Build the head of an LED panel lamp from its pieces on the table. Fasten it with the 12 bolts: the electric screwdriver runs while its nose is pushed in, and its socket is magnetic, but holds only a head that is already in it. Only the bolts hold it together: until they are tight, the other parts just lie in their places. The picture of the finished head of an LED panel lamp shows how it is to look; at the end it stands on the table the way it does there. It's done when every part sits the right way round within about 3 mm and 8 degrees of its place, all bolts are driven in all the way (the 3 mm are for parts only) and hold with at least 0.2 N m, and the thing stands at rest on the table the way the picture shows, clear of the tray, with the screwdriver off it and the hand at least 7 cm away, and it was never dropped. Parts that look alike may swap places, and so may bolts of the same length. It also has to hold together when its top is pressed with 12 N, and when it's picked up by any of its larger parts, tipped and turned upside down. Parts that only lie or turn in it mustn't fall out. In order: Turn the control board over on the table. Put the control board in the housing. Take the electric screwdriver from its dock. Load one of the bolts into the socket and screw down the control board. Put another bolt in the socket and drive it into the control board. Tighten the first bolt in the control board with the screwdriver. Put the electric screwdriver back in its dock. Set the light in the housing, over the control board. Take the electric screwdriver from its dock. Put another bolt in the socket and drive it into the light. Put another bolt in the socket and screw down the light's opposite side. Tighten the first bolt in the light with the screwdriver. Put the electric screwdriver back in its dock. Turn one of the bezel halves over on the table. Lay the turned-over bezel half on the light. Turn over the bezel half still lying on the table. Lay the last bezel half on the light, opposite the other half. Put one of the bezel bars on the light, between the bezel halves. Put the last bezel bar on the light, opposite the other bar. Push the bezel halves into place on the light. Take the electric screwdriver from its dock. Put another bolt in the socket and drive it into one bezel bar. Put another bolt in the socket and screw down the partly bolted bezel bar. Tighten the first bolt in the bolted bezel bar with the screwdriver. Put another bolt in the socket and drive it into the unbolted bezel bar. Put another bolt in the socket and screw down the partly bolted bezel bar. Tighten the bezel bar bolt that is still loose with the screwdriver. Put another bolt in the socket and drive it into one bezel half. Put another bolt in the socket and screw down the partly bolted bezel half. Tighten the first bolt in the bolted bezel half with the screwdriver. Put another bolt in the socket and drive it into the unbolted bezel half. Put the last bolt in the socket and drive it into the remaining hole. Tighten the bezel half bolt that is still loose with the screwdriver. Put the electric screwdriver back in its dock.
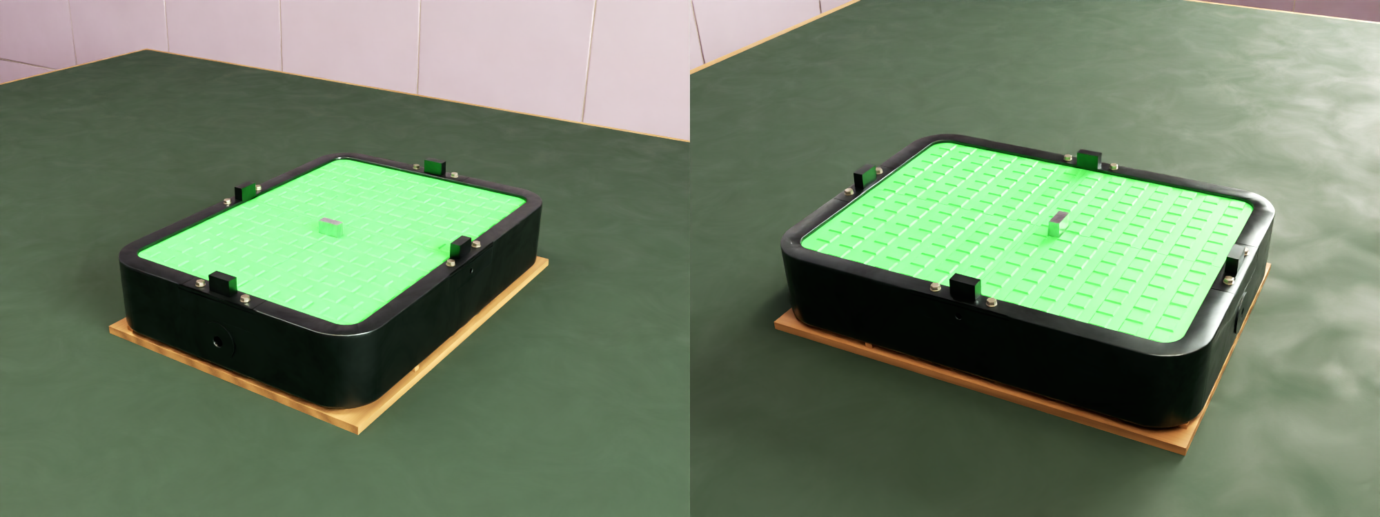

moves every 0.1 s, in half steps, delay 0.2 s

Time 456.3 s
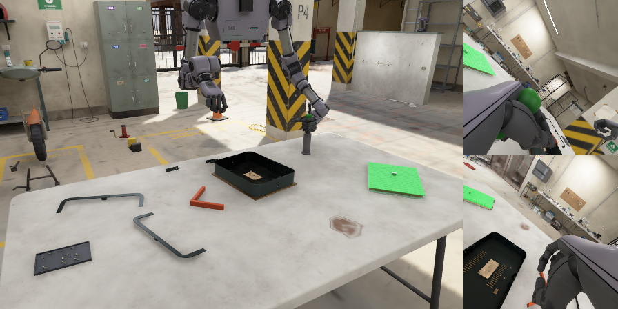C522 R478589588505600493557491418001t516535608i522558609m505544574r489540566l473538559e436570682 L574617655413495450450508586005t516481627i519467615m505457577r489461574l474464572e576565746

hold
L500500500500500500500m500501496r500498493l499498490
Lt500497500i500497502m500501498l500499488
Lt499506500i502478511m500501510r500500499l500498492
Lt499517499i504452513m500486533r500494523l500500507
Lt500526496i505445507m500454545r498471544l497483530
Lt500521496i504459499m500445533r496445543l490450535
Li502479497r495442520l487438519
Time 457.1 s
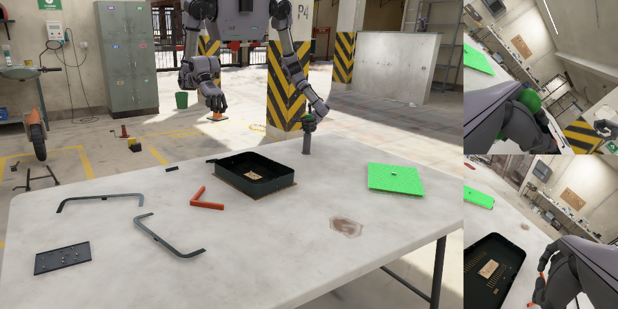C522 R478589588505600493557491418001t516535608i522558609m505544574r489540566l473538559e436570682 L575617655413495450450508586039t515495627i522431629m505451603r489459590l474464578e577564746

Lt500506499i501487497m500482501l491459501
Li501492498m500488500r499484498l497484495
Ll499494497
hold
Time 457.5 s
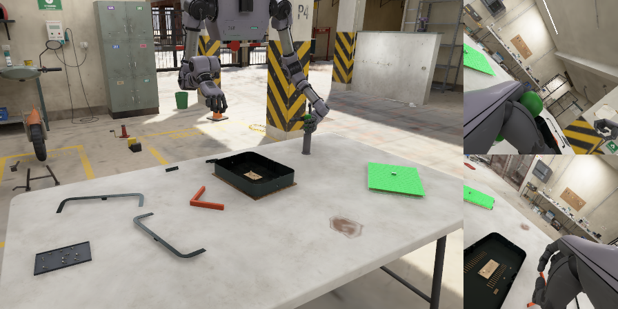C522 R478589588505600493557491418001t516535608i522558609m505544574r489540566l473538559e436570682 L575617655413495450450508586096t515512623i526397625m505401625r484397622l461403606e577564746

hold
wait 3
L501500502
L509500506
L518500511
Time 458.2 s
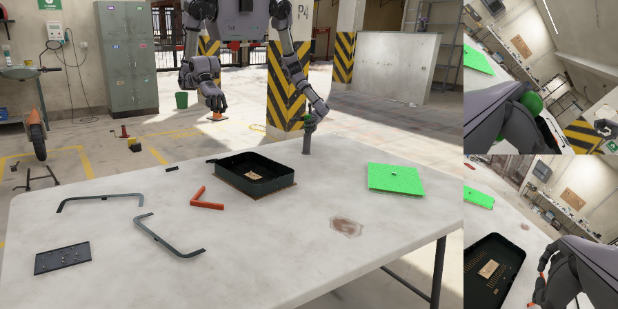C522 R478589588505600493557491418001t516535608i522558609m505544574r489540566l473538559e436570682 L575617655413495450450508586096t515512623i526395624m505394626r484394622l460398603e577564746

L531500518
L543502527
L554502532
L562500534
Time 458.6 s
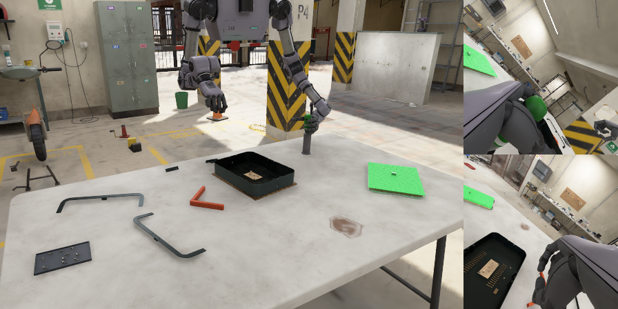C522 R478589588505600493557491418001t516535608i522558609m505544574r489540566l473538559e436570682 L579617658413495450450508586096t515512623i526395624m505394626r484394622l460398603e581563746

L564498534
L556498532
L537498524
L518500511
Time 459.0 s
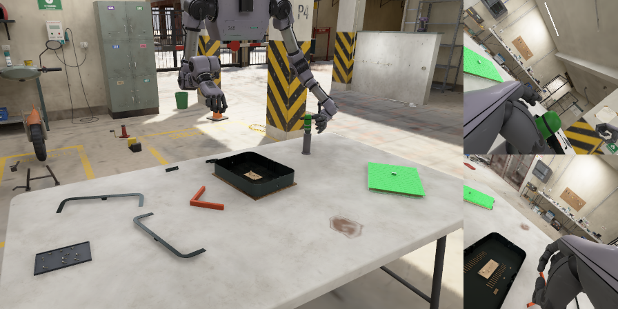C522 R478589588505600493557491418001t516535608i522558609m505544574r489540566l473538559e436570682 L592617665413495450450508586096t515512623i526395624m505394626r484394622l460398603e589560744

hold
hold
hold
hold
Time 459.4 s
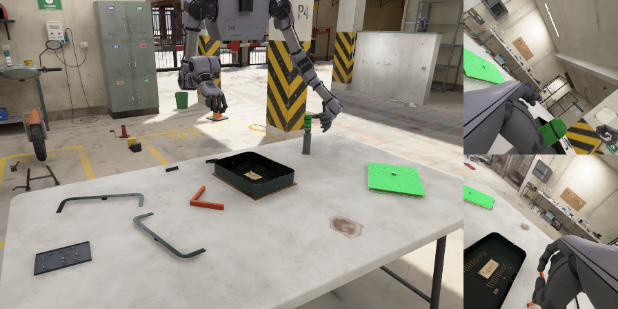C522 R478589588505600493557491418001t516535608i522558609m505544574r489540566l473538559e436570682 L596617667413495450450508586096t515512623i526395624m505394626r484394622l460398603e590560744

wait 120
Lm500503500
Lm500524497r501513501l501503502
Lm500551480r504540494l506527506
Li500501500m500552461r505560467l511555493
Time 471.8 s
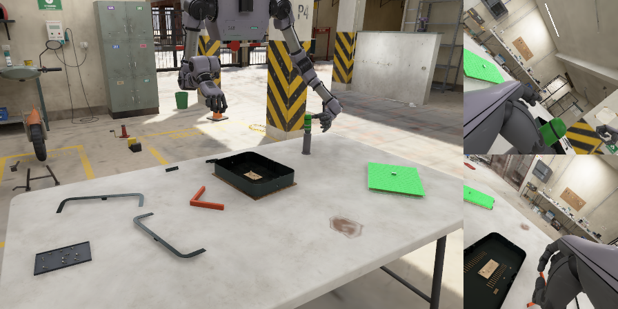C522 R478589588505600493557491418001t516535608i522558609m505544574r489540566l473538559e436570682 L596617667413495450450508586096t515512623i526395624m505402625r484397622l461399604e590560744

Lm500533459r503548450l511557463
Lr501522458l506533453
Ll501508469
Lm500501494r500501493l499498488
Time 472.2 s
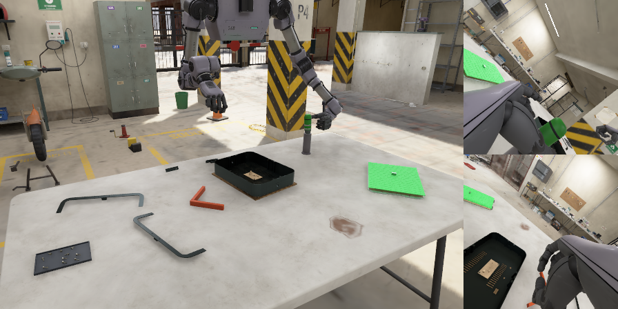C522 R478589588505600493557491418001t516535608i522558609m505544574r489540566l473538559e436570682 L596617668413495450450508586072t515512623i526396624m505456581r489460575l474464573e590560744

Lm500500495r500499495l500498496
hold
Ll500500499
Rt500500501i500501502
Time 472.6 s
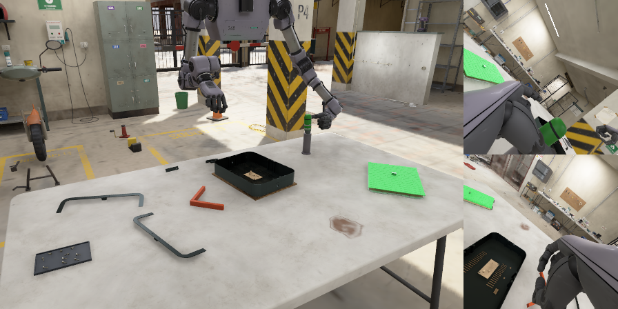C522 R478589588505600493557491418001t516535608i522558609m505544574r489540566l473538559e436570682 L596617668413495450450508586072t515512623i526396624m505456575r489460566l473462560e590560744

Rt500494506i501509510
Rt499478515i502526516
Rt499464515i503536513
Rt500463507i503531504
Rt501476499i502518498
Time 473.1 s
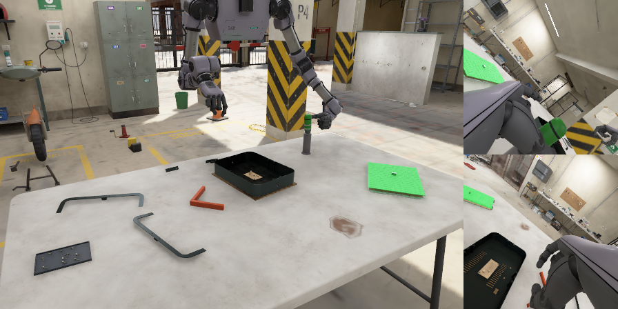C522 R478589588505600493557491418037t515513624i524586627m505544574r489540566l473538559e436570682 L596617667413495450450508586072t515512623i526396624m505456575r489460566l473462560e590560744

Rt501489498i501509498
hold
hold
Rt500499500
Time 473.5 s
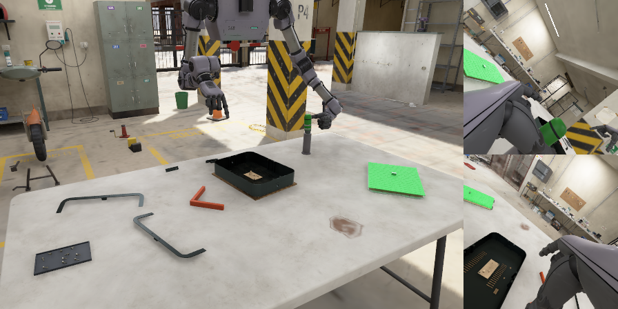C522 R478589588505600493557491418071t515488623i526605625m505544574r489540566l473538559e436570682 L596617667413495450450508586072t515512623i526396624m505456575r489460566l473462560e590560744

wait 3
R503502497 L500498500501502502500
R506504491502500499500 L502494499504504507500
R513508482503502497500 L505488495509506513500
R516510475505502497500 L504482493512508517500
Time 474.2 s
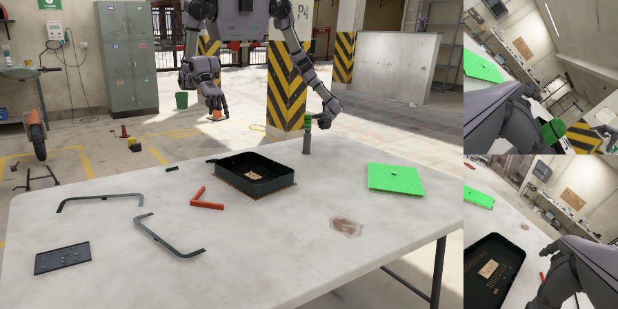C522 R479590587505600493557491418071t515487623i526604625m505544574r489540566l473538559e437571681 L596616668413494451451507587072t515512623i526396624m505456575r489460566l473462560e590560744

R522516468507504496500 L504476491517510523500
R526518459508504494500 L505474489518514527500
R530520452508504492500 L506472485520516528500
R531524448508504492500 L508468477521516526500
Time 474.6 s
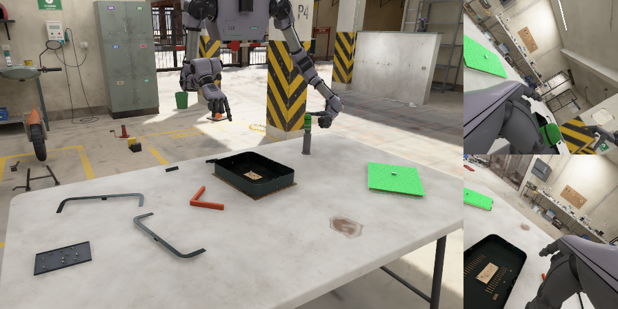C522 R483592582508600498555493417071t515487623i526604625m505544574r489540566l473538559e441571674 L597612666411486456457491590072t515512623i526396624m505456575r489460566l473462560e592558746

R538526443511506490500 L510466469521518522500
R545530443511506490500 L508468459523520516500
R546532439511508488500 L507472438523522508500
R546532439511508488500 L506476423521522497500
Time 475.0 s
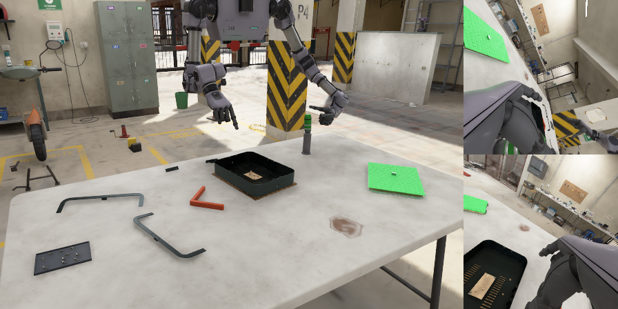C522 R490598571515599505552496414071t515487623i526604625m505544574r489540566l473538559e448571662 L598605661409477465472470591072t515512623i526396624m505456575r489460566l473462560e595557745

R543528442511508488500 L504484415518520486500
R541526448509508488500 L505490411516516477500
R535524457509508490500 L503498410511514470500
R531520466506506491500 L502504416509510465500
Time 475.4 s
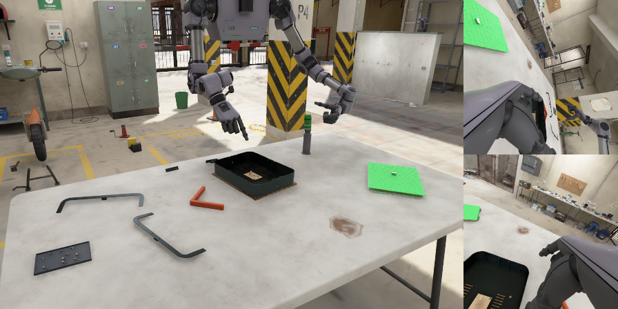C522 R500604558524596513547500412071t515487623i526604625m505544574r489540566l473538559e455568649 L599601645404486476484457589072t515512623i526396624m505456575r489460566l473462560e597558732

R525518475504506493500 L499506421507506463500
R522518479504506493500 L498508425507504463500
R521516480504506493500 L500512426505504462500
R519512482504504493500 L500514426503504462500
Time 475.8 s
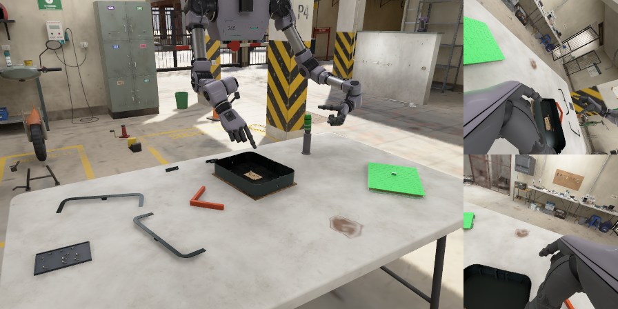C522 R507608551531594516543501410071t515487623i526604625m505544574r489540566l473538559e459565643 L599603628402511483479457588072t515512623i526396624m505456575r489460566l473462560e594561718

R518512486503504495500 L497514427501502461500
R516512485503504495500 L494512431501500461500
R518512486503504495500 L494512433501500461500
R517512488503504495500 L494514431499500461500
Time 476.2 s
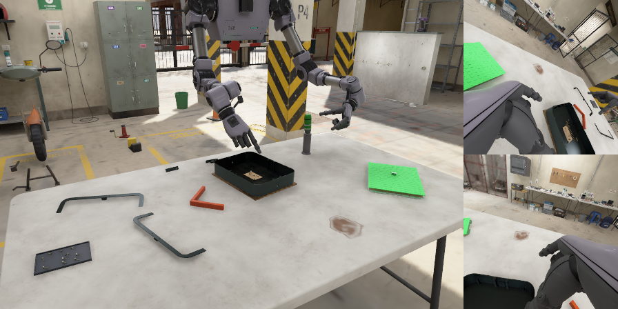C522 R511611548536592518540502408071t515487623i526604625m505544574r489540566l473538559e462563639 L599607612409538485470462588072t515512623i526396624m505456575r489460566l473462560e588562704

R517510488503504495500 L494516431499500461500
R515512489503504495500 L494518433499500461500
R515510487503504495500 L495520435497498462500
R513510489503504495500 L496520439495498462500
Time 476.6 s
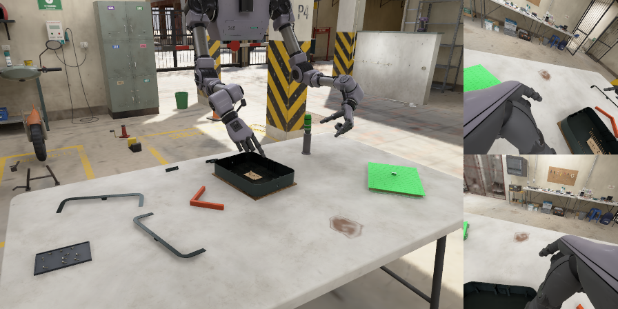C522 R515614545540590519537503407071t515487623i526604625m505544574r489540566l473538559e465561635 L598611597423562485461472588072t515512623i526396624m505456575r489460566l473462560e579562691

R513510489503502495500 L496520441495498462500
R513510491501502496500 L495518443496498464500
R511506490501502496500 L494516447495498468500
R510504492503502497500 L495514460496498474500
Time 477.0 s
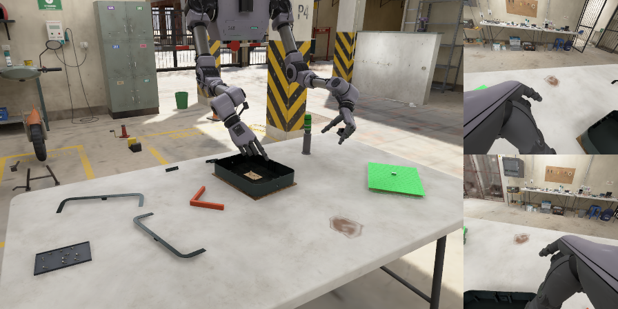C522 R518616543544587521536504407071t515487623i526604625m505544574r489540566l473538559e466559632 L598615584442579482454487588072t515512623i526396624m505456575r489460566l473462560e571559681

R505504495 L497510479
L500504492
hold
hold
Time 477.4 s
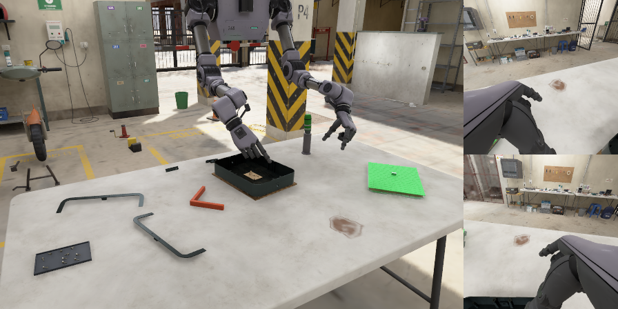C522 R519617541546586521535505406071t515487623i526604625m505544574r489540566l473538559e467558630 L598617577454586480453495588072t515512623i526396624m505456575r489460566l473462560e568557676

hold
hold
B501500501
B505498509
L500500500 B514496523
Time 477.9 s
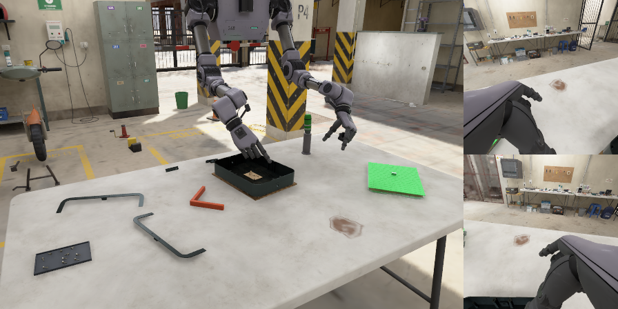C522 R520617541546586521535505406071t515487623i526604625m505544574r489540566l473538559e468558630 L598617577454586480452495588072t515512623i526396624m505456575r489460566l473462560e568557676

B524493540
B533491555
B539489564
B542488568
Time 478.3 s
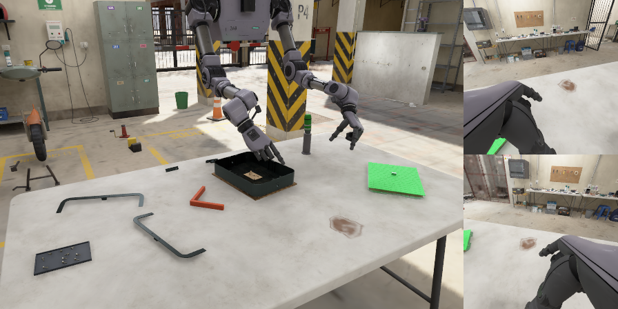C522 R539617535543586526545505411071t515487623i526604625m505544574r489540566l473538559e478558618 L613618579457586475443495582072t515512623i526396624m505456575r489460566l473462560e573557675

B542489568
R500500500 B540489566
B533491555
B525493542
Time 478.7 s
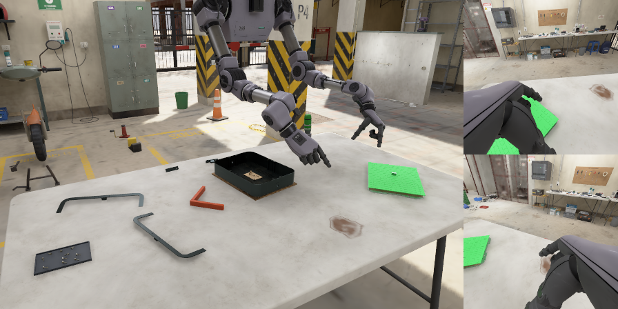C522 R577617529537586534562505421071t515487623i526604625m505544574r489540566l473538559e500557598 L640617587462586466428496569072t515512623i526396624m505456575r489460566l473462560e581557672

B516496527
B507498512
B505496511
B510490523
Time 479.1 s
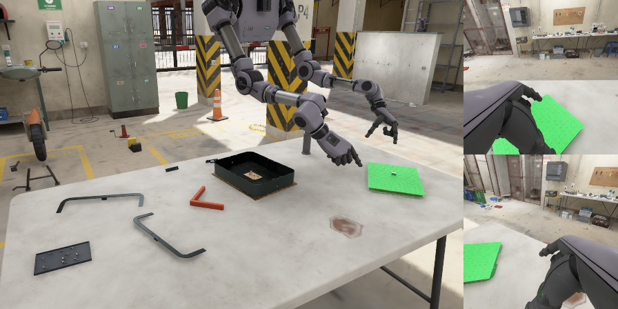C522 R594617529534586537568505427071t515487623i526604625m505544574r489540566l473538559e511557591 L652617592466586463422495562072t515512623i526396624m505456575r489460566l473462560e586557672

B519483541
B527478555
B532474565
B534473569
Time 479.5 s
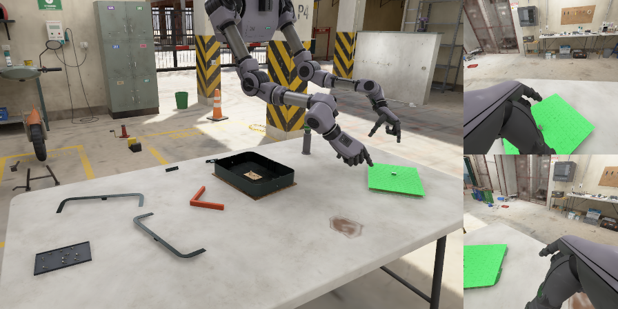C522 R609617530530586541576505435071t515487623i526604625m505544574r489540566l473538559e521558582 L661618599470586460416495554072t515512623i526396624m505456575r489460566l473462560e586557671

B534473569
B531475564
B527479555
B520484541
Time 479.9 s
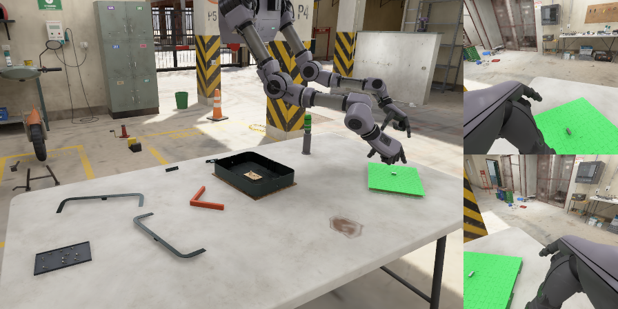C522 R640617535521586546587505452071t515487623i526604625m505544574r489540566l473538559e543557569 L676617613479586454407496535072t515512623i526396624m505456575r489460566l473462560e589557669

B512490526
hold
hold
hold
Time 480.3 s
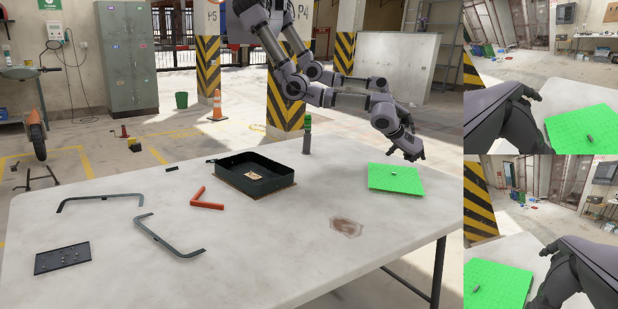C522 R653617539517586547591505459071t515487623i526604625m505544574r489540566l473538559e553557564 L682617620482586453404495527072t515512623i526396624m505456575r489460566l473462560e590557669

hold
hold
hold
hold
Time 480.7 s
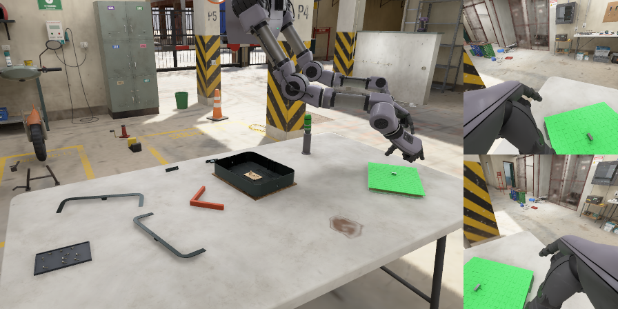C522 R652617539517586547591505459071t515487623i526604625m505544574r489540566l473538559e552558565 L681617620482586453404495528072t515512623i526396624m505456575r489460566l473462560e590557669

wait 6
R500506500 L500506500
R500518500e500518500 L500518500e500518500
R500534500e500538500 L500534500e500538500
R498550501e498554501 L498550501e498554500
R500556500e500560500 L498556500e498560500
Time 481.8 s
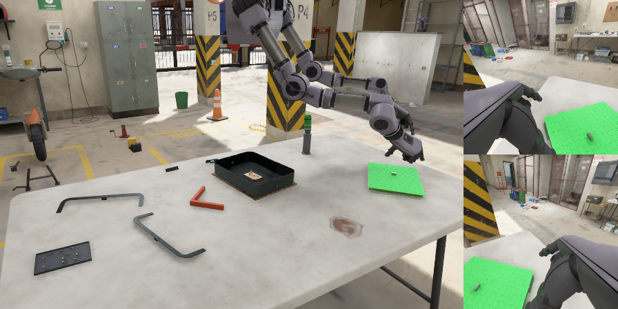C522 R652620539517586547591505459071t515487623i526604625m505544574r489540566l473538559e552561565 L682620620482586453404496528072t515512623i526396624m505456575r489460566l473462560e590561669

R500562500e500566500 L500562500e500566500
R502564499e498574500 L502564500e500574500
R500562500e498580500 L502562500e500580500
R502556500e498584501 L502556499e498582500
